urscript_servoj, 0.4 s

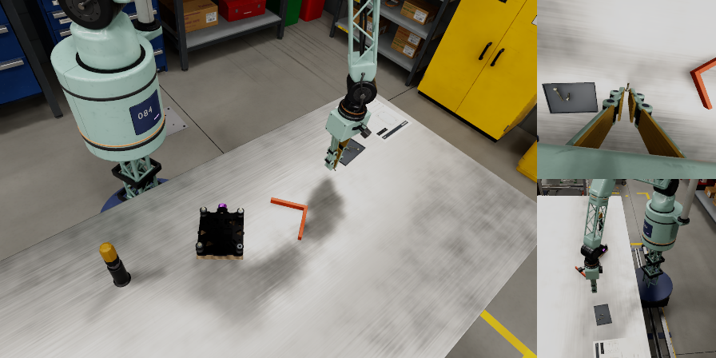R joints -24 61 104 0 17 47, 715 303 72, -2 -1 -100, -37 -93 2, 10. Torso joints 303. Base. Camera 876 -629 1011, -26 59 -76, 86 50 9
servoj([-0.4155, 1.0561, 1.8158, -0.0050, 0.2906, 0.8140])
rq_move(240)
set_torso([0.303])
set_base([0.000, 0.000, 0.0000])

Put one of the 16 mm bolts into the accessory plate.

servoj([-0.3024, 1.0610, 1.7800, 0.0231, 0.5442, 0.6568])
rq_move(255)
set_base([0.000, 0.000, 0.0003])
